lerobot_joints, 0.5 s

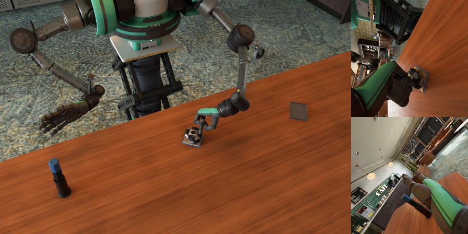R joints -5 83 -46 128 135 104 33, 375 -441 963, 98 -17 5, -17 -98 8, 49, tips 69 88 86, 34 146 93, 5 157 98, -23 148 93, -49 124 82. L joints 65 27 -76 65 -67 81 33, 481 39 816, 19 -51 -84, 95 30 4, 0, tips 21 -44 81, 18 -48 125, 7 -44 74, -10 -40 66, -23 -39 60. Torso joints 279. Base. Camera 1259 -472 1810, -64 32 -70, 44 90 2
{"right_j1.pos": -5.3, "right_j2.pos": 82.6, "right_j3.pos": -46.5, "right_j4.pos": 127.6, "right_j5.pos": 135.2, "right_j6.pos": 103.6, "right_j7.pos": 33.4, "right_grip.pos": 51, "right_thumb_x.pos": 68.6, "right_thumb_y.pos": 87.8, "right_thumb_z.pos": 86.2, "right_index_x.pos": 34.3, "right_index_y.pos": 146.0, "right_index_z.pos": 93.3, "right_middle_x.pos": 5.5, "right_middle_y.pos": 156.8, "right_middle_z.pos": 97.7, "right_ring_x.pos": -23.0, "right_ring_y.pos": 148.0, "right_ring_z.pos": 92.9, "right_little_x.pos": -49.5, "right_little_y.pos": 123.7, "right_little_z.pos": 81.9, "left_j1.pos": 65.0, "left_j2.pos": 27.1, "left_j3.pos": -76.2, "left_j4.pos": 65.1, "left_j5.pos": -67.2, "left_j6.pos": 80.8, "left_j7.pos": 33.5, "left_grip.pos": 0, "left_thumb_x.pos": 20.7, "left_thumb_y.pos": -43.9, "left_thumb_z.pos": 80.6, "left_index_x.pos": 17.5, "left_index_y.pos": -48.0, "left_index_z.pos": 124.6, "left_middle_x.pos": 6.6, "left_middle_y.pos": -43.5, "left_middle_z.pos": 74.2, "left_ring_x.pos": -9.7, "left_ring_y.pos": -39.8, "left_ring_z.pos": 66.0, "left_little_x.pos": -22.5, "left_little_y.pos": -38.9, "left_little_z.pos": 59.8, "t1.pos": 279.5, "forward.pos": 0.0, "left.pos": 0.0, "turn_left.pos": 0.0}

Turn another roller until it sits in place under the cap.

{"right_j1.pos": -5.2, "right_j2.pos": 82.6, "right_j3.pos": -46.5, "right_j4.pos": 127.6, "right_j5.pos": 135.2, "right_j6.pos": 103.6, "right_j7.pos": 33.3, "right_grip.pos": 50, "right_thumb_x.pos": 68.1, "right_thumb_y.pos": 88.6, "right_thumb_z.pos": 86.2, "right_index_x.pos": 34.4, "right_index_y.pos": 145.9, "right_index_z.pos": 93.8, "right_middle_x.pos": 5.5, "right_middle_y.pos": 156.8, "right_middle_z.pos": 97.4, "right_ring_x.pos": -22.9, "right_ring_y.pos": 148.0, "right_ring_z.pos": 92.9, "right_little_x.pos": -49.5, "right_little_y.pos": 123.6, "right_little_z.pos": 82.2, "left_j1.pos": 64.8, "left_j2.pos": 26.9, "left_j3.pos": -76.2, "left_j4.pos": 64.7, "left_j5.pos": -67.3, "left_j6.pos": 80.7, "left_j7.pos": 33.1, "left_grip.pos": 0, "left_thumb_x.pos": 20.5, "left_thumb_y.pos": -44.3, "left_thumb_z.pos": 80.6, "left_index_x.pos": 17.3, "left_index_y.pos": -47.0, "left_index_z.pos": 123.9, "left_middle_x.pos": 6.6, "left_middle_y.pos": -43.7, "left_middle_z.pos": 73.5, "left_ring_x.pos": -9.8, "left_ring_y.pos": -40.5, "left_ring_z.pos": 65.2, "left_little_x.pos": -22.6, "left_little_y.pos": -39.0, "left_little_z.pos": 59.8, "t1.pos": 279.4, "forward.pos": 0.0, "left.pos": 0.0, "turn_left.pos": 0.0}
